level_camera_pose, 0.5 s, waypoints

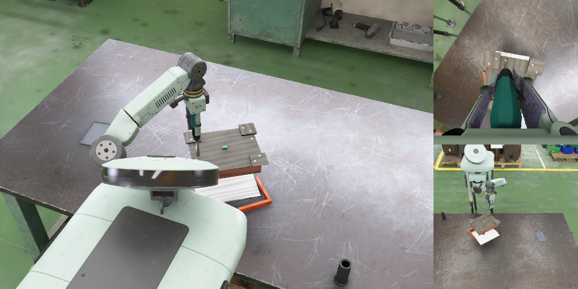R -85 1111 1255, 1 100 -1, -36 1 93, 27. Base. Camera 1448, -1 69 73, 100 1 0
R479778564501600499464501593027 B500500500

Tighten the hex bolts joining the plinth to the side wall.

R479777564501600499464501593000
